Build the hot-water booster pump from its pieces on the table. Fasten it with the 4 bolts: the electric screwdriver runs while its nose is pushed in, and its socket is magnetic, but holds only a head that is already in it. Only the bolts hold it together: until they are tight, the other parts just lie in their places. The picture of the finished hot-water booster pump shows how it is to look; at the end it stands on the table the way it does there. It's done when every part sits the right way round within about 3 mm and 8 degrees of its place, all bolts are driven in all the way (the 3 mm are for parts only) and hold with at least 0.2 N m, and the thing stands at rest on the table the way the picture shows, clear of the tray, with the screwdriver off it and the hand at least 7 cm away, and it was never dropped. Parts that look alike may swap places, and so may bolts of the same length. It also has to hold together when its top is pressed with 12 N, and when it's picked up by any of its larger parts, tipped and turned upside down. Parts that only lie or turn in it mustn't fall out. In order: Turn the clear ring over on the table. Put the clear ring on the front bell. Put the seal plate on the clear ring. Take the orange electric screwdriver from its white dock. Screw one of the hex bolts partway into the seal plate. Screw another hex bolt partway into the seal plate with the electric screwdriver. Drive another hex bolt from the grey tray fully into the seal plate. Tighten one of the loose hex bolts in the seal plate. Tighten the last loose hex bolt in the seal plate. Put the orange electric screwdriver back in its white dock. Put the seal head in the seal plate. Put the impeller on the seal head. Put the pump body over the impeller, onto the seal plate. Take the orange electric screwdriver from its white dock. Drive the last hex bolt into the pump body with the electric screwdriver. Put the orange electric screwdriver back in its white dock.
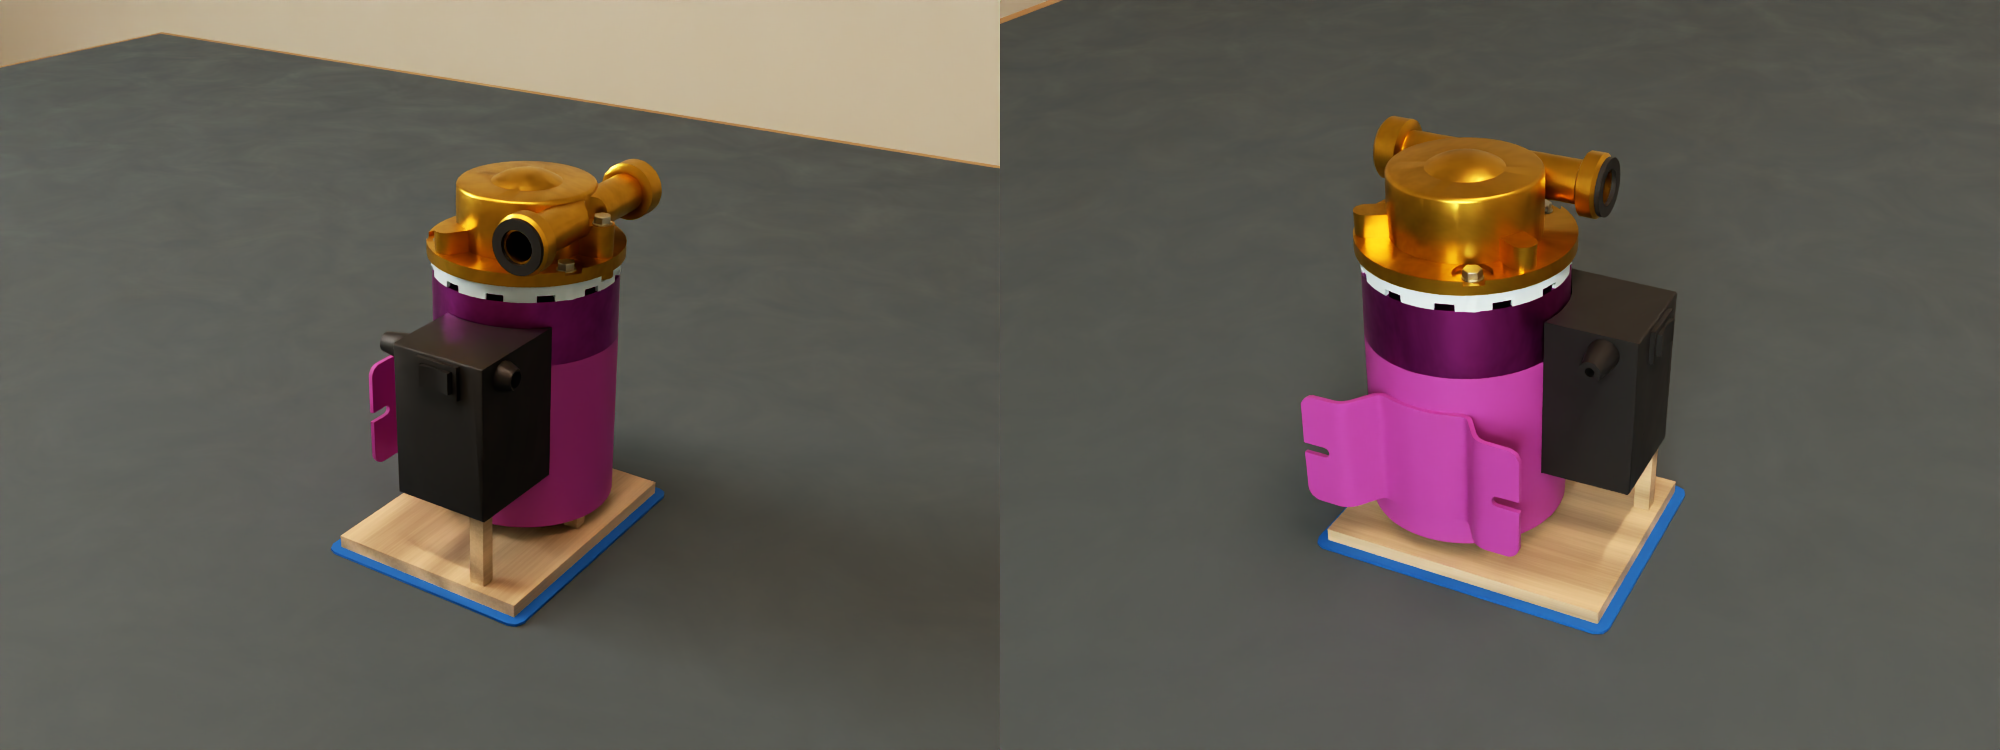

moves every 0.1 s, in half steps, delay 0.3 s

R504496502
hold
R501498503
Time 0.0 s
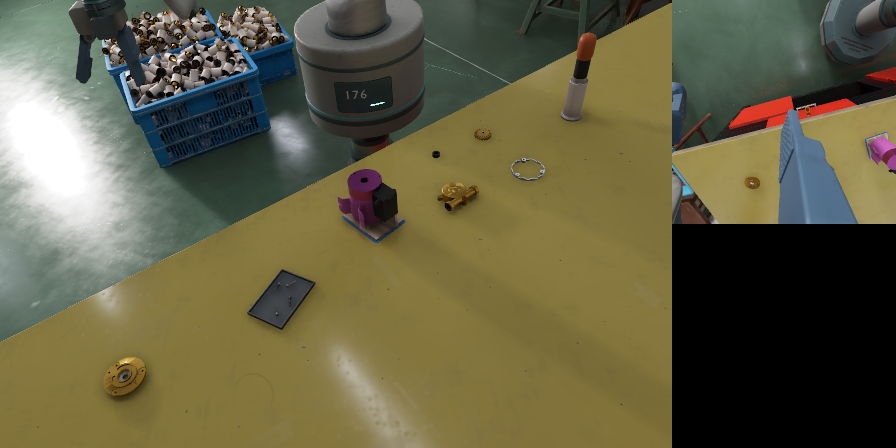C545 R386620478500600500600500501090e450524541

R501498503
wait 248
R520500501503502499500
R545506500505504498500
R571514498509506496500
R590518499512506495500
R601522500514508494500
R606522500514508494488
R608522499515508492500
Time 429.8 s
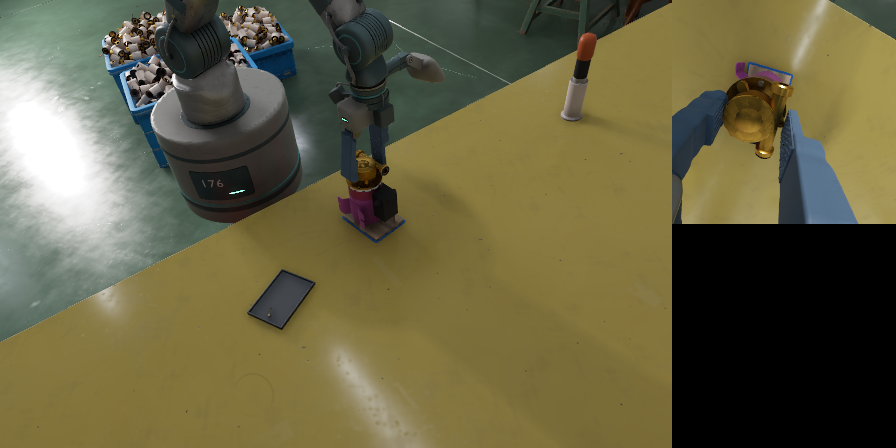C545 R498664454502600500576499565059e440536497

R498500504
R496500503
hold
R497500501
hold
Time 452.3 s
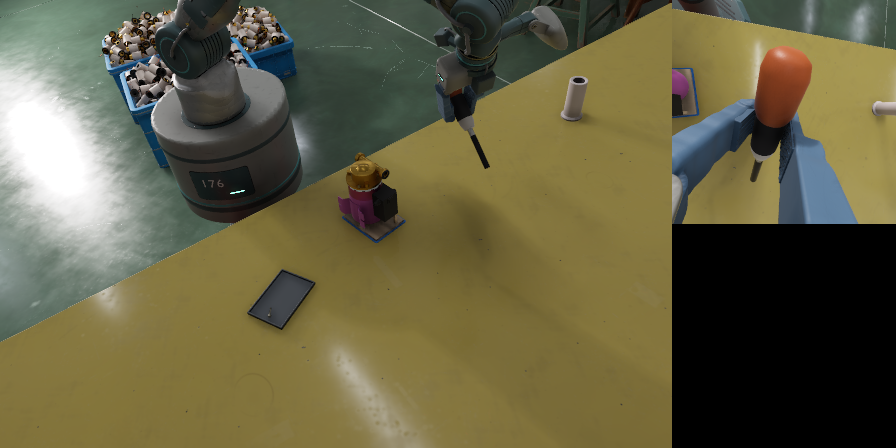C545 R539645464497592538593488536028e464556487

R416506445493466519500
R417506444494466520500
R417506444496466521500
R418506445498466521500
R418506445500466522500
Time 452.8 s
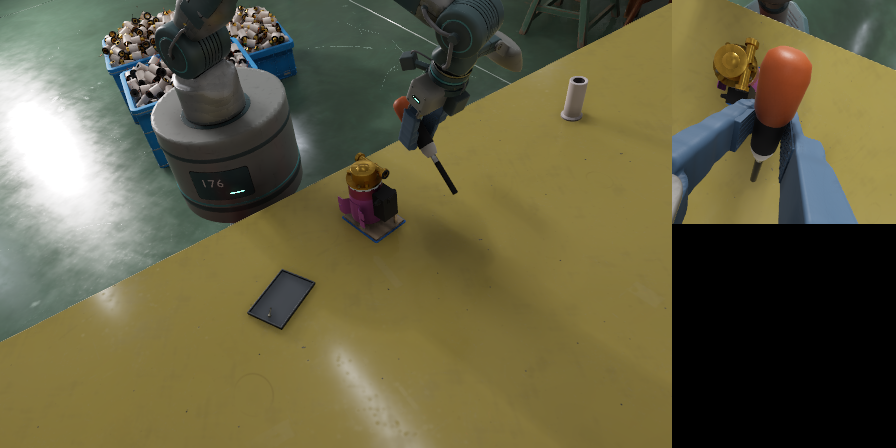C545 R517648449473593525577505563028e462556484

R418508445500466522500
R417508446502468523500
R417506446503468524500
R418504445505468525500
R418504445505470525500
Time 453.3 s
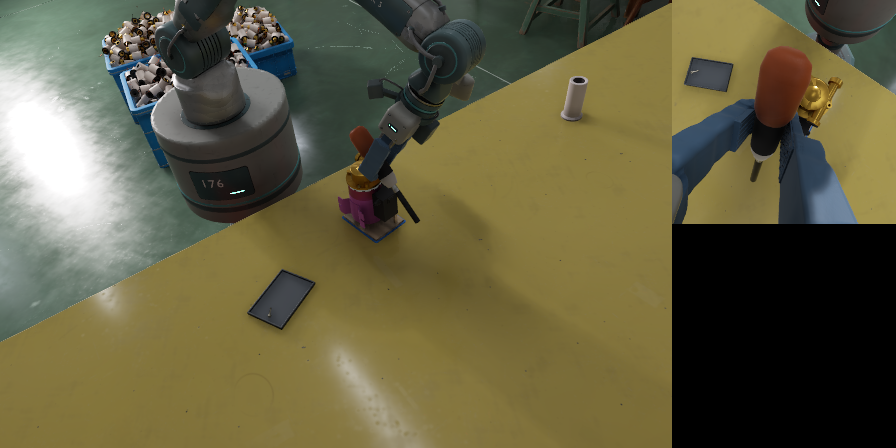C545 R496651433451586512552518584028e460557480

R418504445505472525500
R420502445506472528500
R422504446508472529500
R422506446510472528500
R420506445510472528500
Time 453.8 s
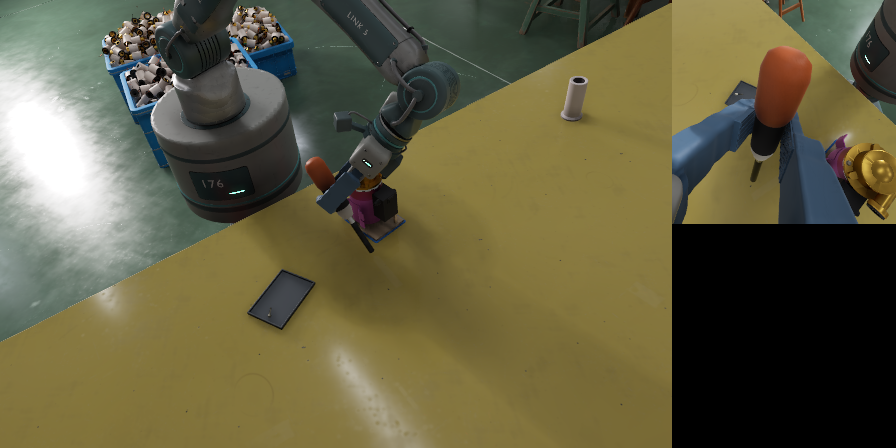C545 R474653418432573499523522595028e458559475

R419504447510474528500
R419504447512476529500
R422506446512476529500
R427506449512478529500
R434508457510482528500
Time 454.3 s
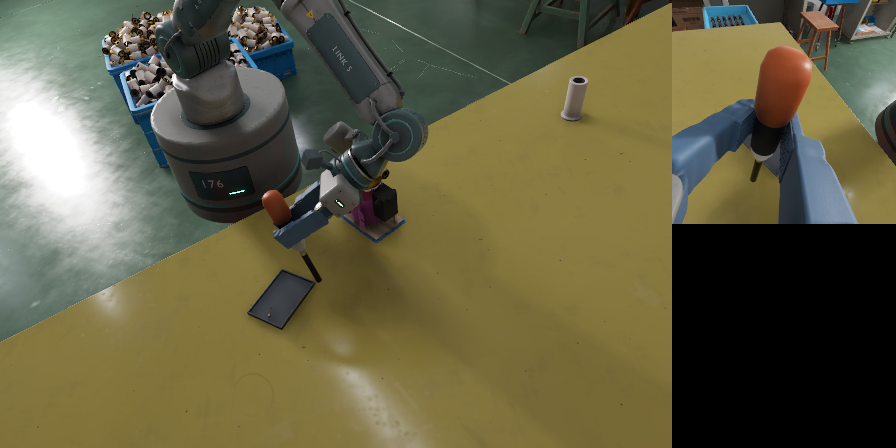C545 R454654403418555486493515599028e455562468

R452512471508486520500
R472518484505492512500
R488512494
hold
R496498503
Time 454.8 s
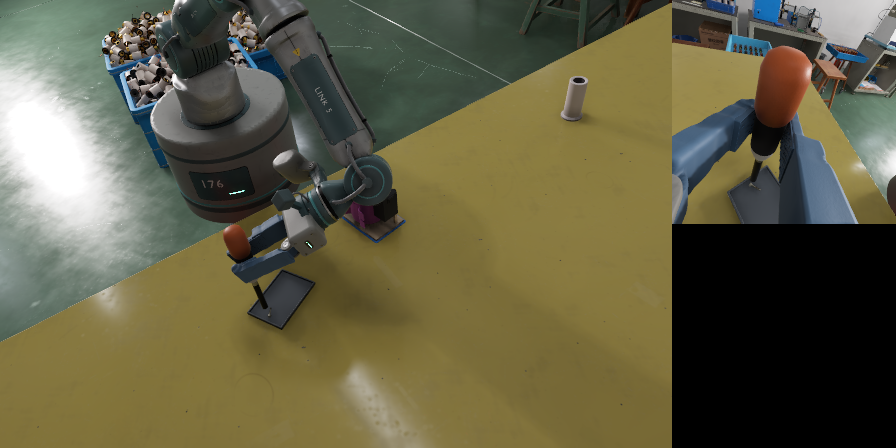C545 R436657390410536475474502597028e452568461

hold
hold
hold
hold
hold
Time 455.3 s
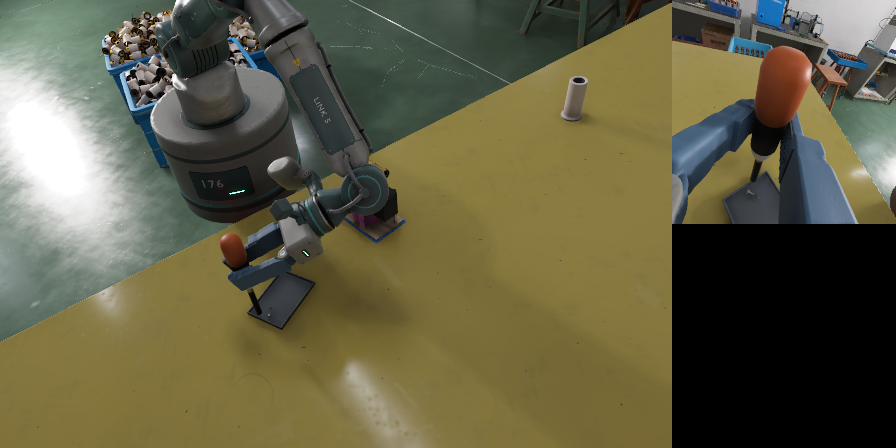C545 R435659389410535475473500596028e452569459

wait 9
R499496502
R504498502
R509498505
R511498505499498502500
R509498505
R510500503
R510500503498500499500
R505502503
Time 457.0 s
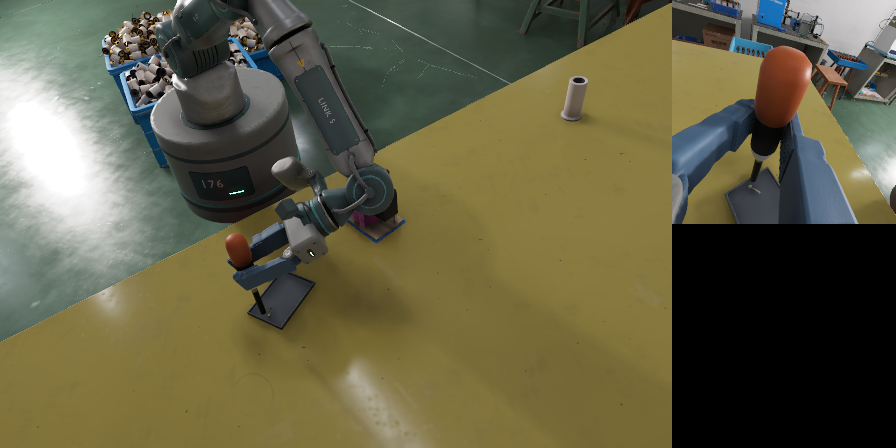C545 R437660390410534474472500596028e454570460

R501504503
R499504502
hold
R499500502
hold
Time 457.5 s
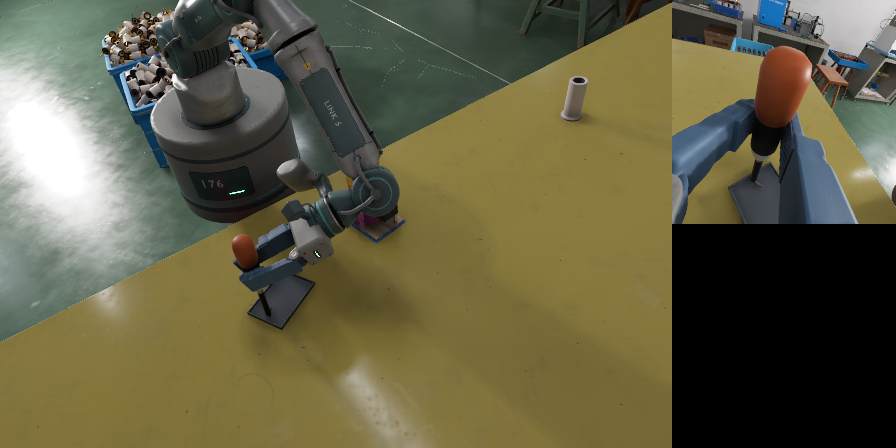C545 R439661390410534474472500596028e455572459

R496500503
hold
R499500502
hold
R499496502
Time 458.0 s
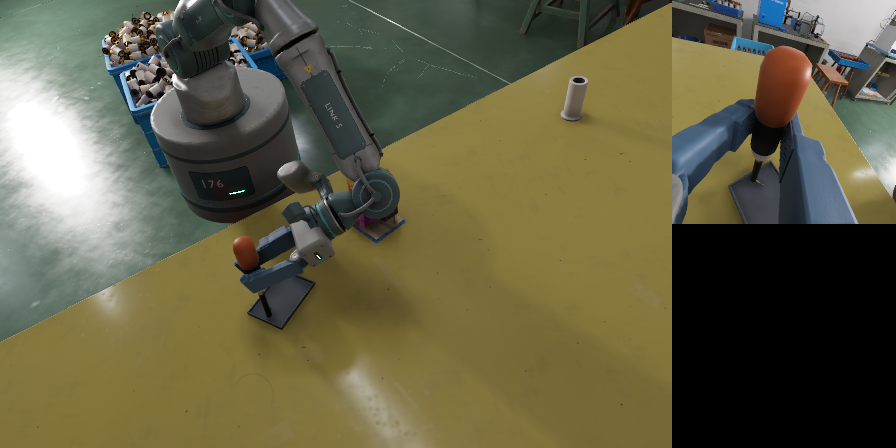C545 R439662390410534474472500596028e455572459

hold
hold
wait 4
R499498506500498500500
R501500516500494500500
R502500523501490498500
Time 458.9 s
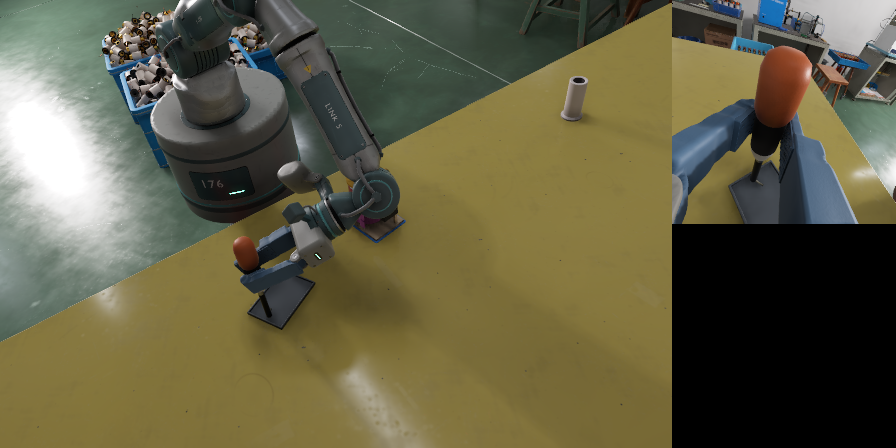C545 R439662390410534474472500596028e455573459

R503500524501488498500
R505500525501490498500
R506500523502490501500
R506498523502490501500
R503500524501488498500
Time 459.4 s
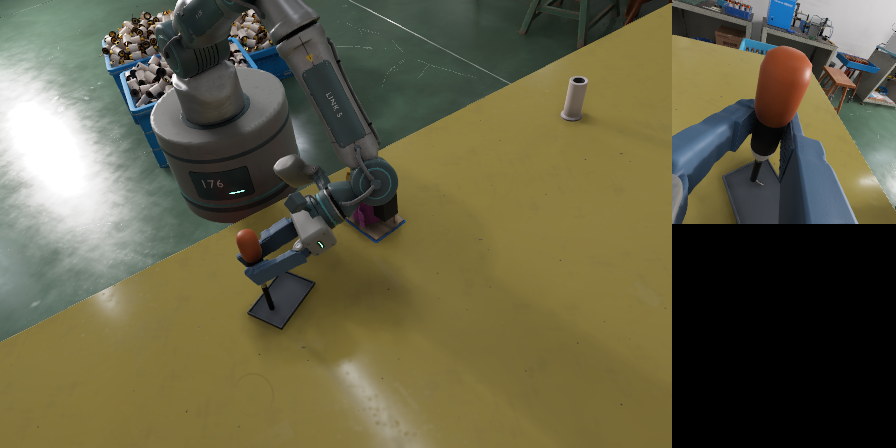C545 R440662394412534467465501594028e456569462

R505500525501488498500
R505498525502490501500
R506500523502490501500
R503500524503490499500
R503500524503490499500
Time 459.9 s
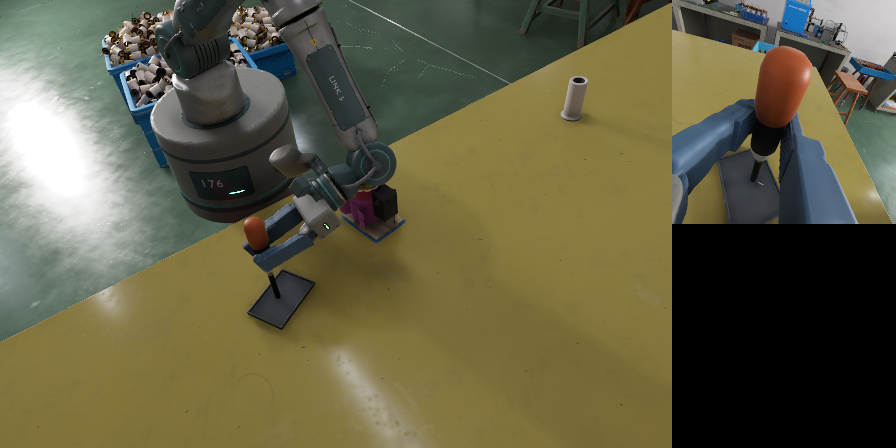C545 R441662400416534457455501589028e457564468

R505500525502488501500
R503500524500490500500
R499498524501494498500
R497496519
R497494510502500501500
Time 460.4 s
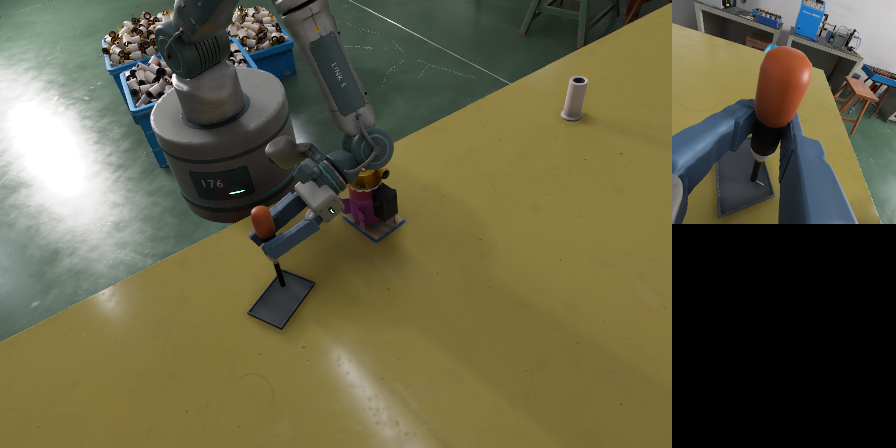C545 R443662406421534449446501584028e458560473

R499492497505500503500
R504490484516500504500
R507492474524500506500
R509494464530500507500
R509498460534498508500
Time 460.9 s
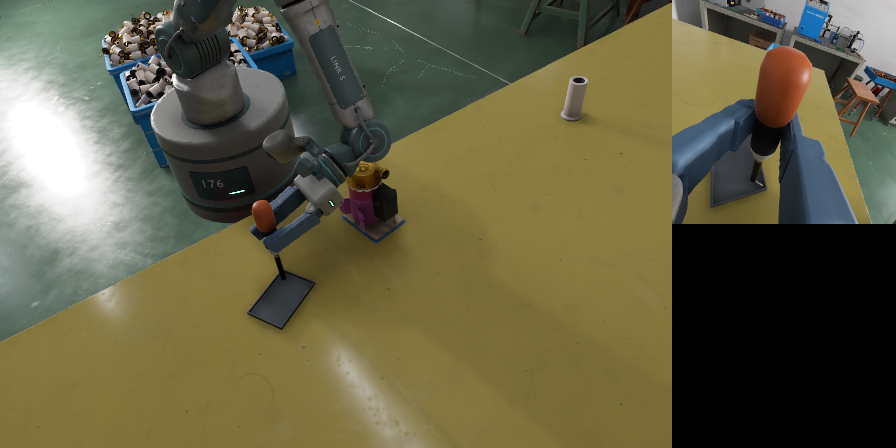C545 R443662408422535449444497583028e458558475

R510502458534498508500
R509506460533498510500
R508510462534498508500
R509512464534498508500
R509514464536498509500
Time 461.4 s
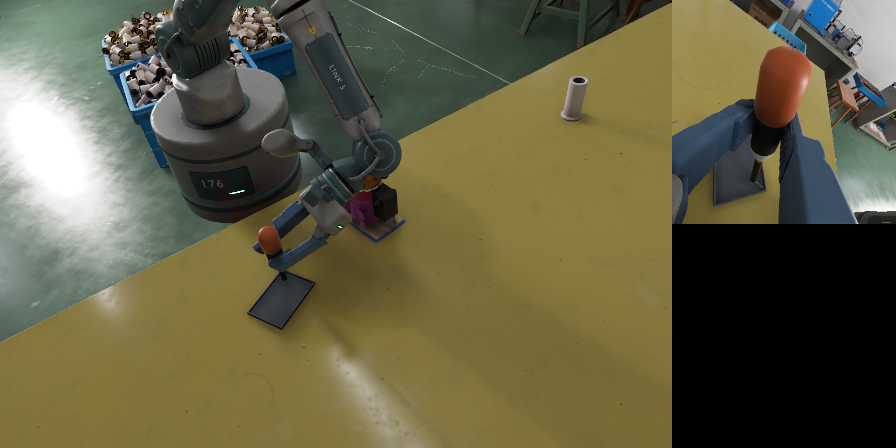C545 R446662398419543461445468577028e456562469

R509518464536498509500
R507520465534498508500
R505524469534498508500
R505528473534498508500
R505528478532498508500
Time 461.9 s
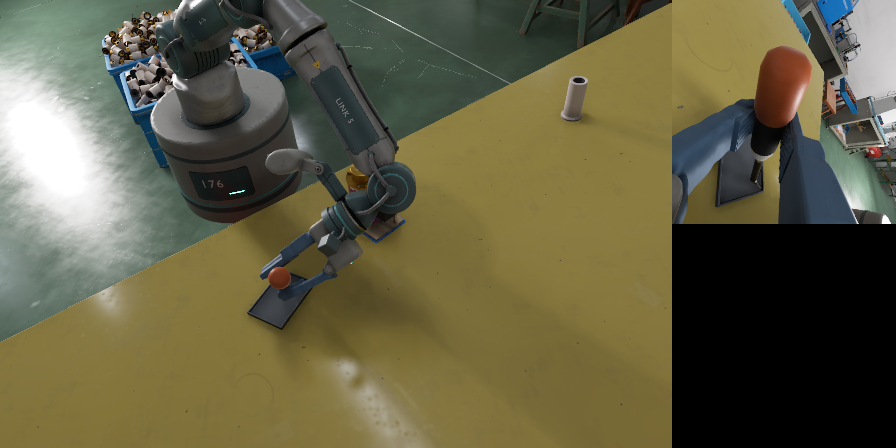C545 R449667387415547476449439561028e458574460

R505526482529498506500
R502516487521498504500
R498506495
R497498501
hold
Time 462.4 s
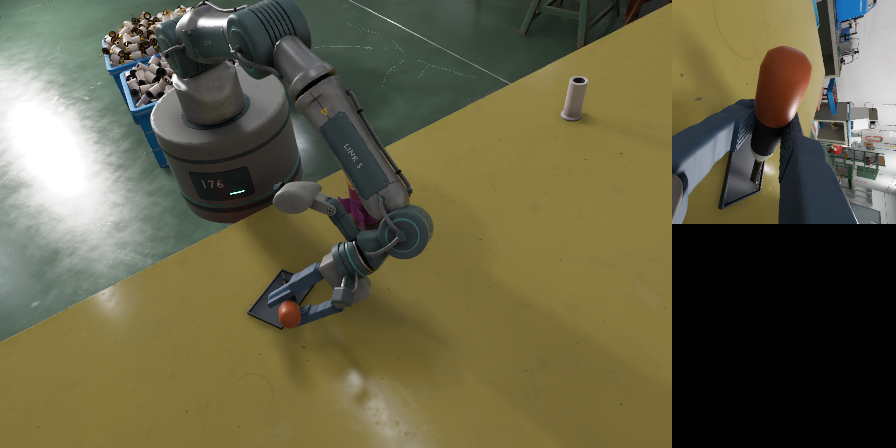C545 R451675380412546489453420538028e460591451

R499496502500500500500
R499496502
hold
hold
R498498504500500500500
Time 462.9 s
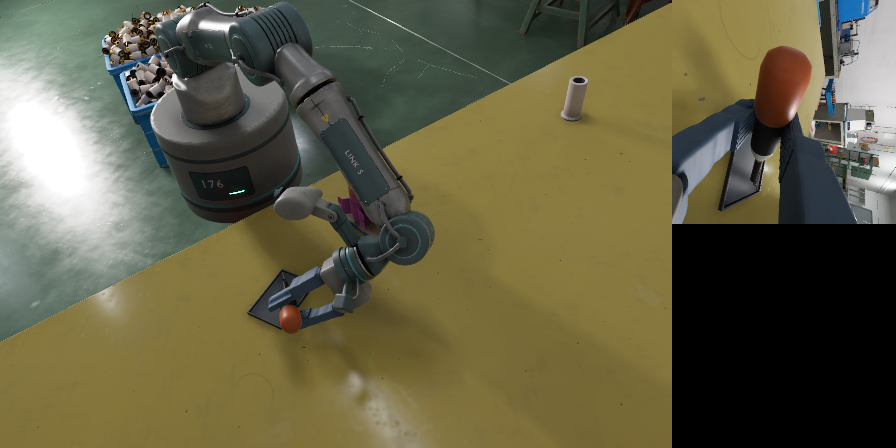C545 R451676380412546489454419536028e460594450

hold
R499500502
hold
R499496502
hold
hold
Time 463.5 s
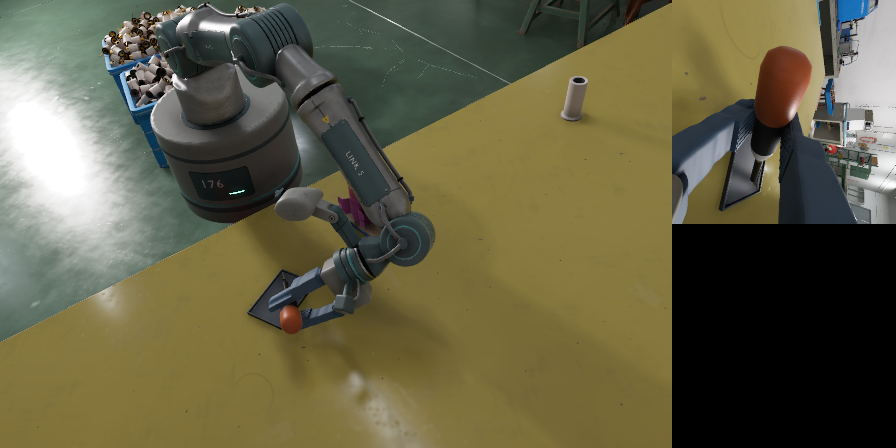C545 R451676380412545490454419536028e460594450

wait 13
R496496503
R496496507500498500500
R496494512
R499494515499498502500
R498496513502498501500
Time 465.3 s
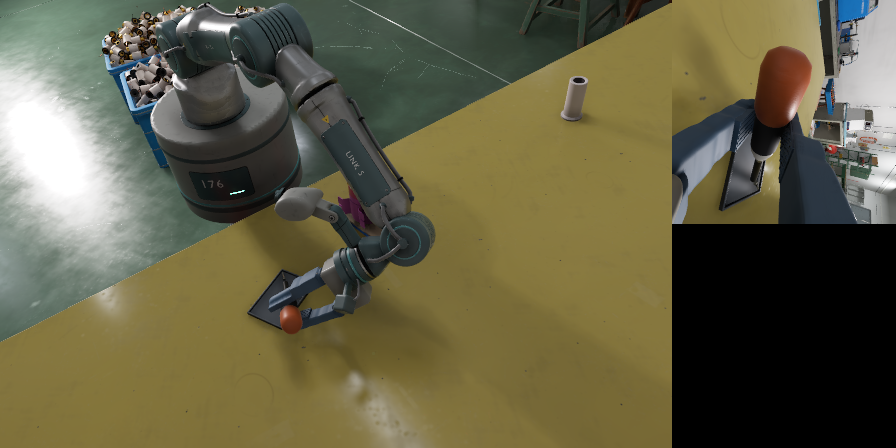C545 R451676380412545489454419536028e460594450

R498500508504498502500
R497502505506500501500
R498504504506500501500
R499502502506500501500
R499502502505500503500
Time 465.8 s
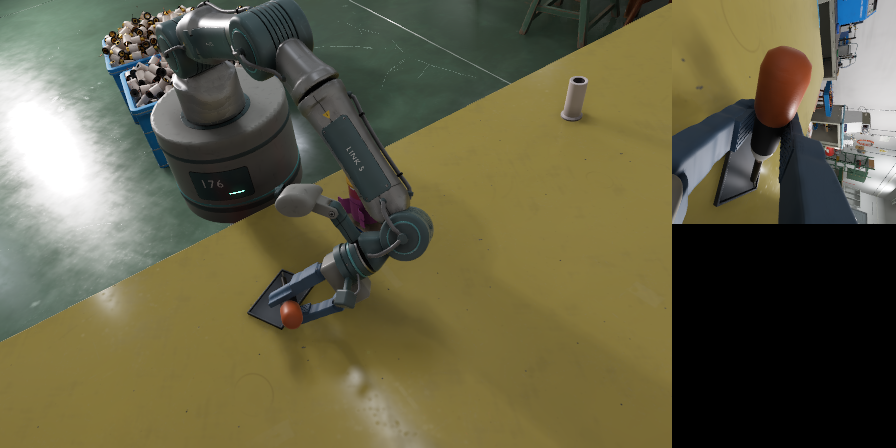C545 R451676382411544488454418534028e460592451

R499502502505500503500
R498502504506500501500
R496504503508500497500
R497506501512496490500
R497508501514490482500
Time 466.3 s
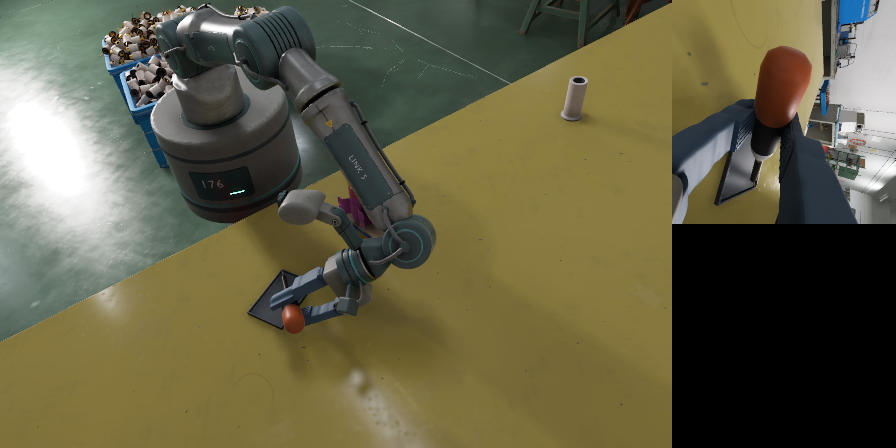C545 R451678382410543491456415529028e461596450

R497508501515488474500
R497510501516488470500
R497508501515488467500
R499506502513486466500
R501506503513486466500
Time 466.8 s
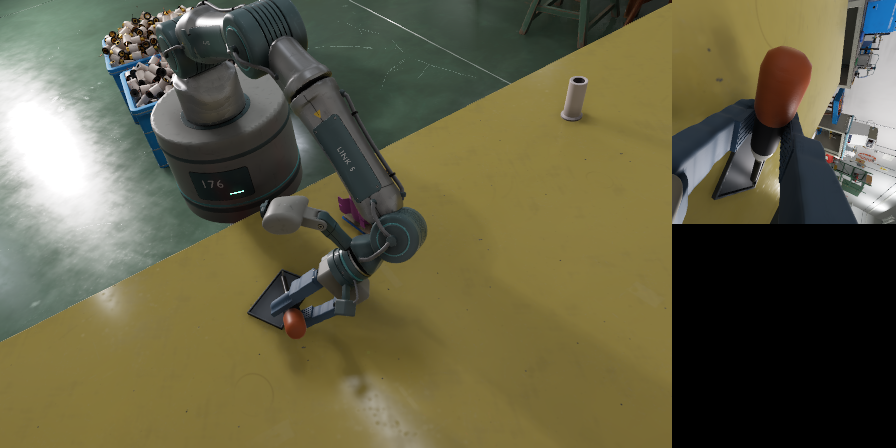C545 R451680381418557490442420516028e458591450

R500506504513486466500
R500504504513488466500
R500504504511488465500
R502504505511486465500
R502504505514486464500
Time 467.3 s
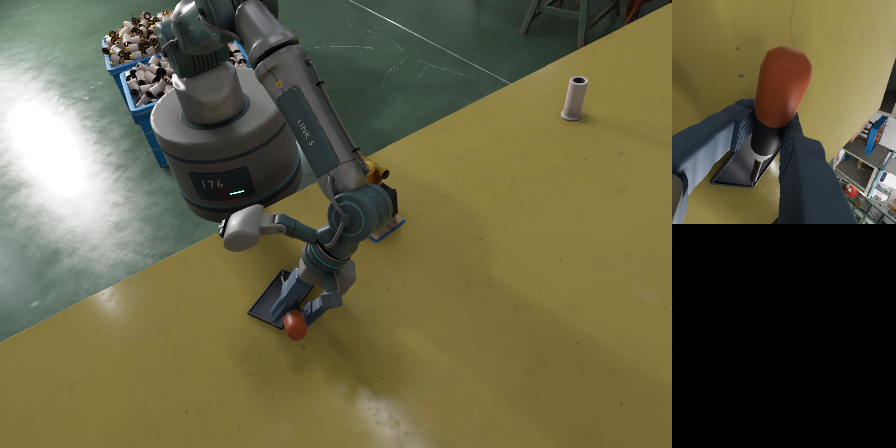C545 R452683380441580488420440500028e450576453

R504504506514488464500
R504504506513488466500
R504502506511488470500
R503500504510490476500
R503496499506496485500
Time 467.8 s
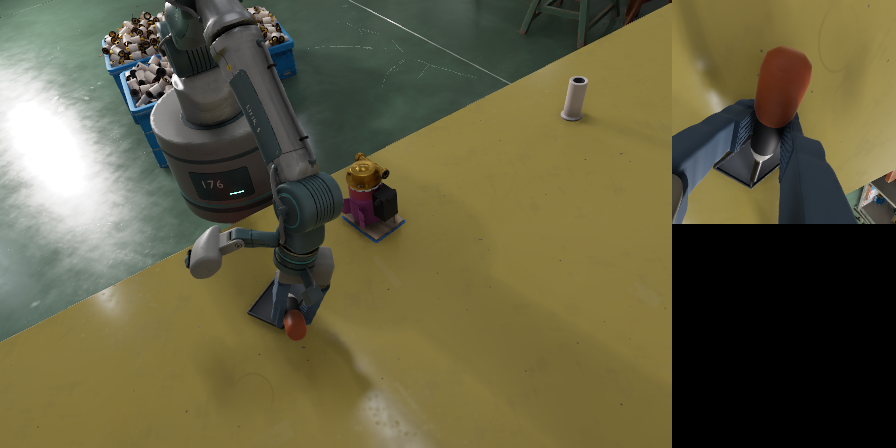C545 R453685380470595490406469484028e439566454

R501492494
R503488486501500498500
R505490482
R502492487
R499494497
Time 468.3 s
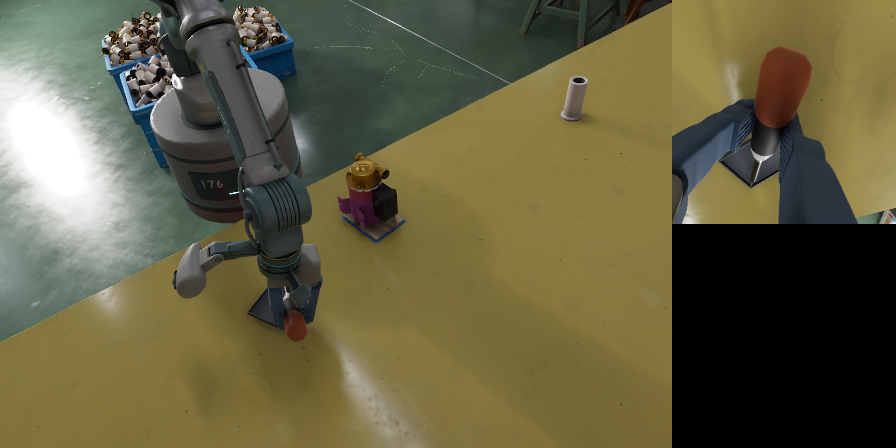C545 R454685379484599494404483478028e433564453

hold
hold
hold
hold
hold
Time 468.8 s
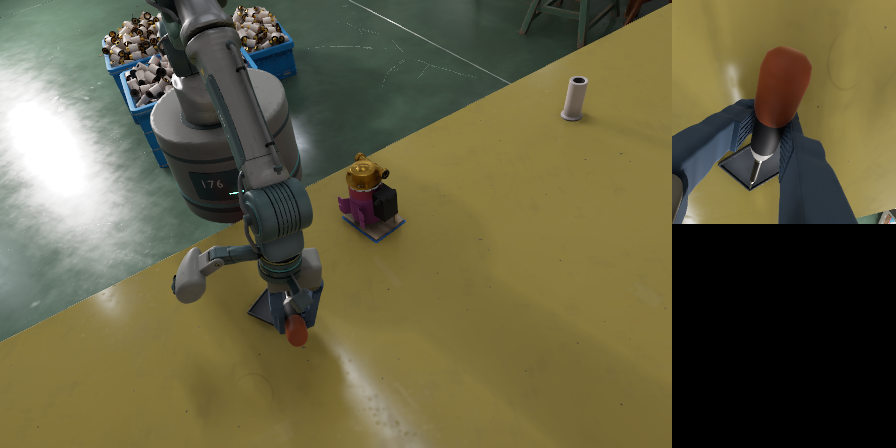C545 R455684376484599494404483478028e434565451

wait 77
R494488504493502496500
R489480508483506494500
R490476511480504492500
R494478512482502495500
R498486508490500497500
R500492504496500498500
hold
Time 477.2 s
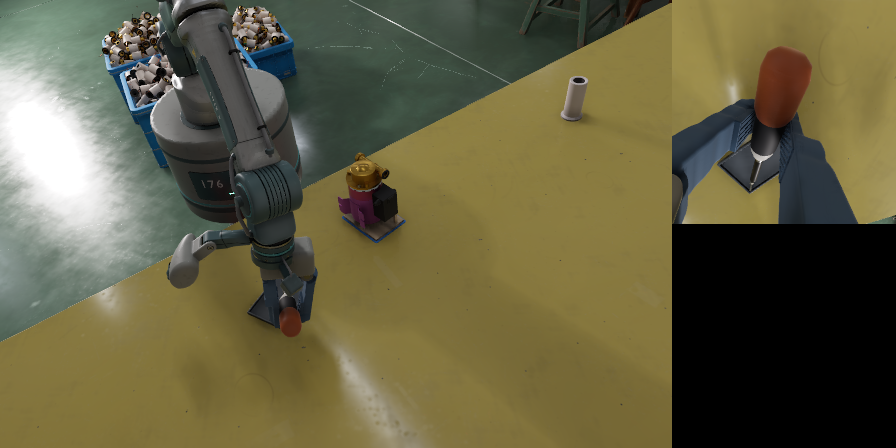C545 R453681378488598483403485482028e431559456

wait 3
R497498501
hold
R499498502
R499498502
hold
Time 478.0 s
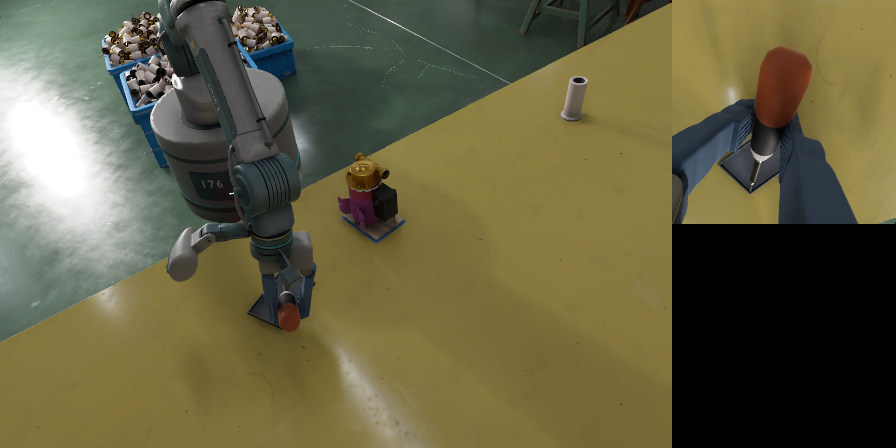C545 R453681378489597481403485483028e431557458

R499498502
R498498504
R498500504
hold
R499496502
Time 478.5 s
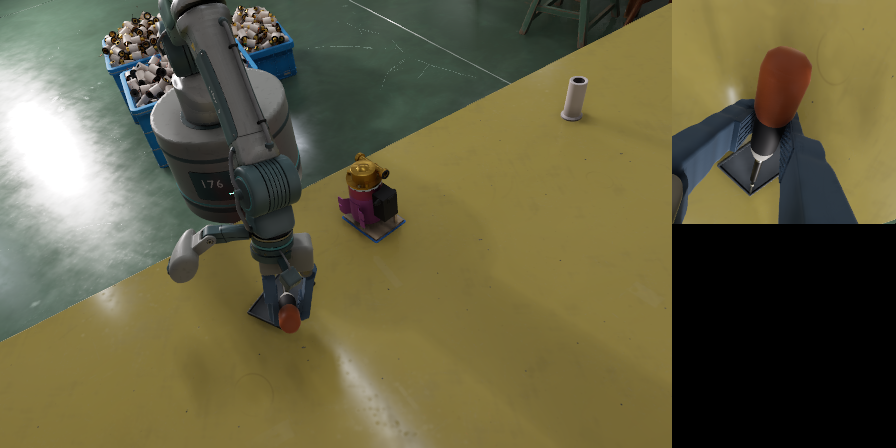C545 R453681378489597481403486483028e431557458

hold
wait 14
R496496503
R496496507497500501500
R495496511
R496498512
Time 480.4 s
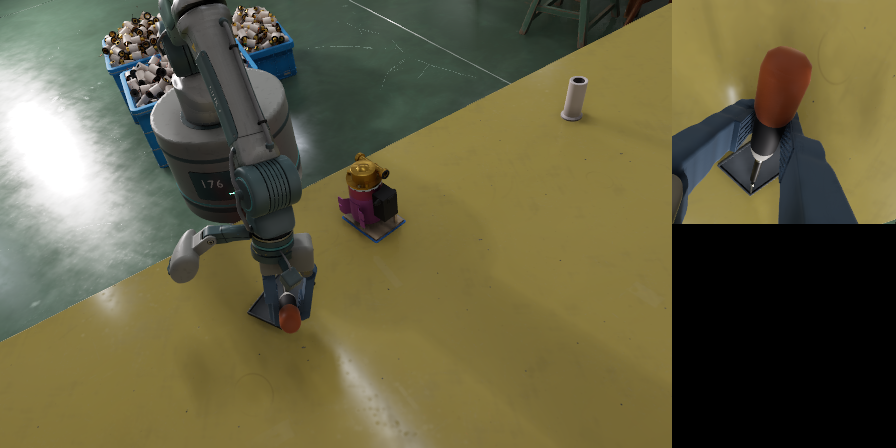C545 R453682378489598481403485483028e431557458

R497500510502500501500
R499502506504500502500
R498502504504500502500
R499502502504500500500
R497502501504500500500
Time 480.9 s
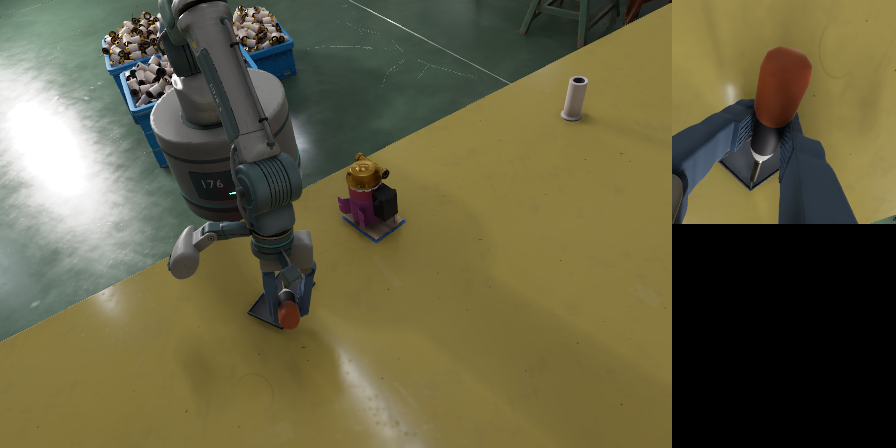C545 R452682381487598482403484482028e431556458

R497502501504500500500
R499502502504500500500
R499502502504500500500
R499502502504502506500
R495502502502506517500
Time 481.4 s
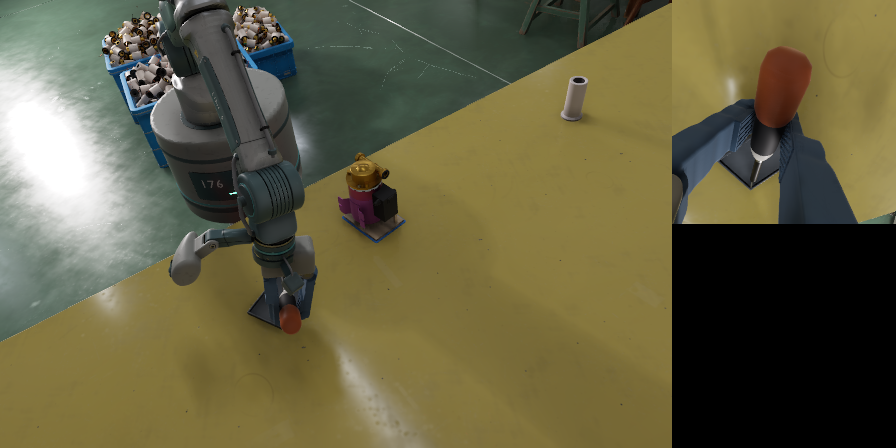C545 R452683380486598487403484482028e432559456

R494502504501510528500
R494498504499512533500
R493494505496514534500
R493492505492514534500
R493490505492512534500
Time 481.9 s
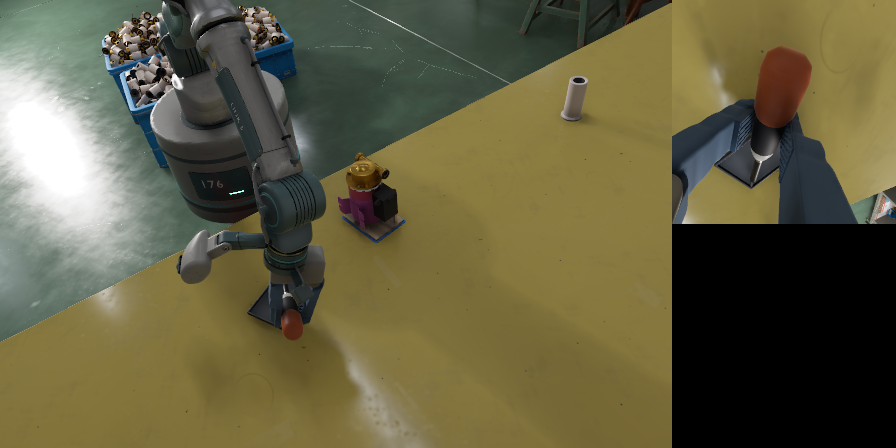C545 R452685380472596491405471486028e436564454

R493490505492512534500
R493490505491514536500
R495490506489514535500
R496488507489512535500
R496488507490512533500
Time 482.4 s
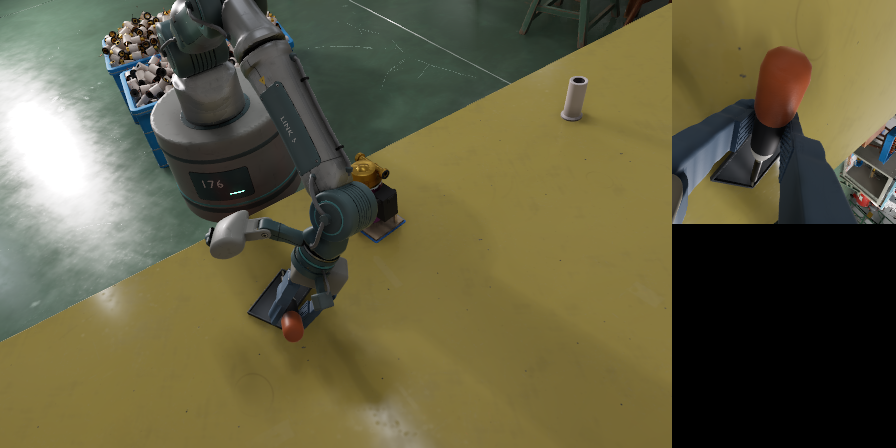C545 R451683380443582490418443501028e446573452

R495490506492512534500
R495490506492512534500
R496490507490512533500
R498490508491512531500
R500490504493508523500
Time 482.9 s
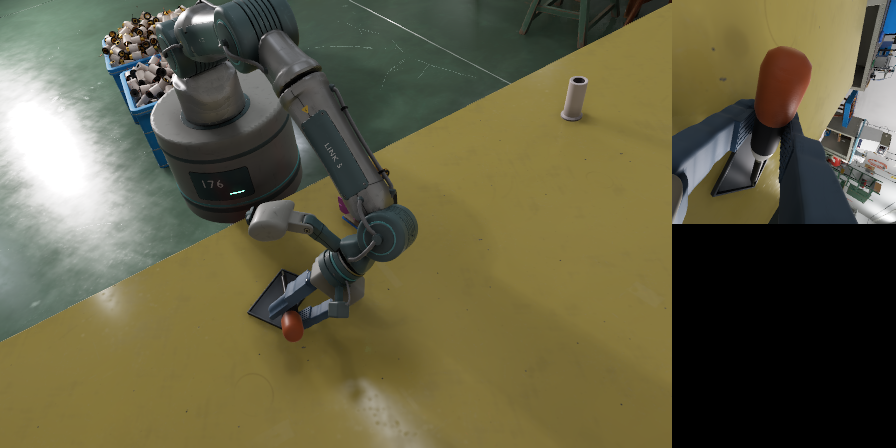C545 R450681381420559493440421515028e456588450

R501492498496504512500
R500490491
R501490485
R502490483500500500500
hold
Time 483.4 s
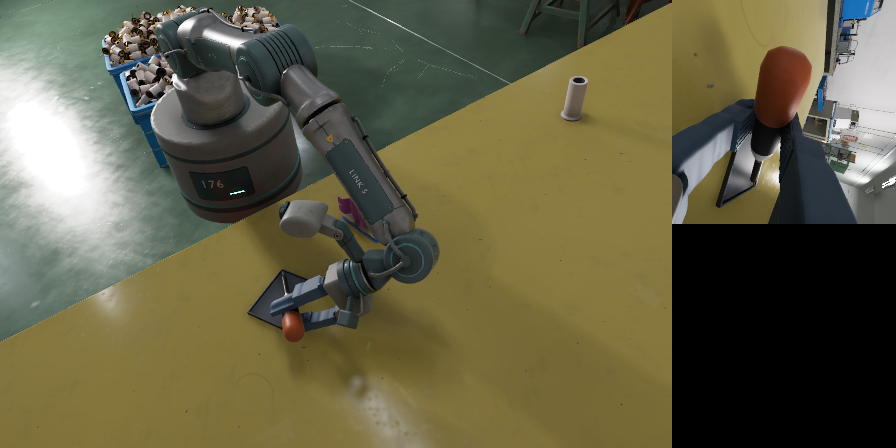C545 R451680381409542496458412524028e461602448

hold
hold
hold
hold
hold
